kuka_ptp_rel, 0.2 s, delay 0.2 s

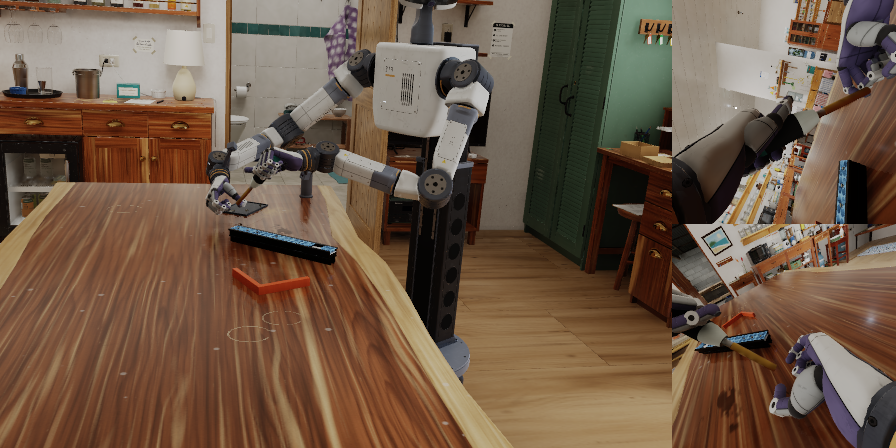R joints 37 33 -44 60 116 -48 -15, 622 -147 47, -21 82 -53, 97 25 0, 21, tips 17 22 106, 17 72 108, 6 44 74, -10 39 64, -21 39 58. L joints 29 11 -54 96 -38 -47 26, 639 -21 158, 82 21 -54, -53 64 -55, 0, tips 67 -95 78, 21 -31 80, 6 -26 65, -12 -25 57, -27 -27 51. Torso joints 702. Base. Camera 1687 1488 574, -64 -72 -28, -76 65 5

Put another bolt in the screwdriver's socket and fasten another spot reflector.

R: GRIP(21.5)
L: PTP_REL {A1 0.15, A2 0.70, A3 0.23, A4 1.25, A5 1.13, A6 -0.49, A7 -0.84}
